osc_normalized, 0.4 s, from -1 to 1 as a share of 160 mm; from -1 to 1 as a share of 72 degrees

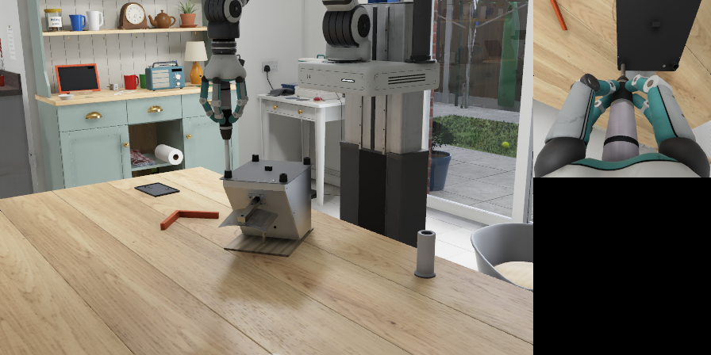R 578 159 340, 1 -1 -100, 31 95 0, 25, tips 0 -20 146, 20 -6 146, 12 17 146, -12 17 146, -19 -6 146. Base. Camera 1339 1481 571, -54 -81 -24, -83 56 -2

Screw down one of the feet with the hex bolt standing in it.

[0.000, 0.000, 0.000, 0.000, 0.000, 0.000, 0.87, 0.000, 0.000, 0.000, 0.000, 0.000, 0.000, 0.000, 0.000, 0.000, 0.000, 0.000, 0.000, 0.000, 0.000, 0.000, 0.000, 0.000, 0.000]
